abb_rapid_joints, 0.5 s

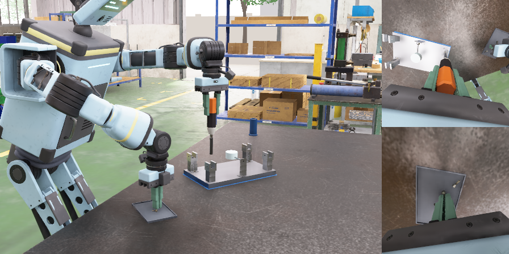R joints 108 44 -119 98 -99 59 -97, 470 -260 15, 0 0 -100, 43 90 0, 3. L joints 115 -2 -83 52 -92 97 10, 588 -19 277, 1 -1 -100, -69 -73 0, 30. Torso joints 445. Base. Camera 919 -1448 558, -27 94 -22, 96 27 0
T_ROB_R: MoveAbsJ [107.7,43.8,-119.3,98.3,-98.5,58.8,-97.0], vmax, fine, tool0;
T_ROB_R: g_MoveTo 2.6;
T_ROB_L: MoveAbsJ [115.5,-2.0,-82.7,51.7,-91.8,97.2,10.3], vmax, fine, tool0;
T_ROB_L: g_MoveTo 29.7;
Set_torso [445.2];
Set_base [0.0,0.0,0.0];

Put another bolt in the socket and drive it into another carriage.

T_ROB_R: MoveAbsJ [105.7,44.5,-109.2,91.0,-77.0,59.3,-99.3], vmax, fine, tool0;
T_ROB_R: g_MoveTo 0.1;
T_ROB_L: g_MoveTo 0.0;
Set_base [0.1,0.2,0.0];
